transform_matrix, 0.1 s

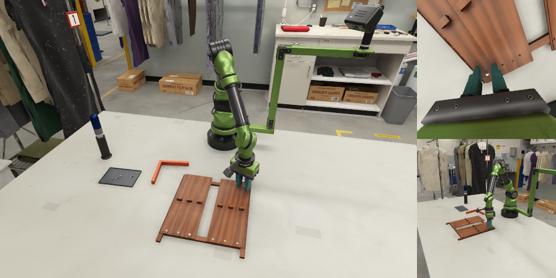R 317 134 28, -6 2 -100, -36 -93 0, 24. Camera 987 174 691, -80 -21 -56, -24 97 -2
matrix: 0.932 -0.357 -0.058 0.317 -0.357 -0.934 0.019 0.134 -0.061 0.003 -0.998 0.028; gripper: 0.024

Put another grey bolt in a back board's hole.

matrix: 0.912 -0.406 -0.057 0.320 -0.405 -0.914 0.022 0.130 -0.061 0.003 -0.998 0.046
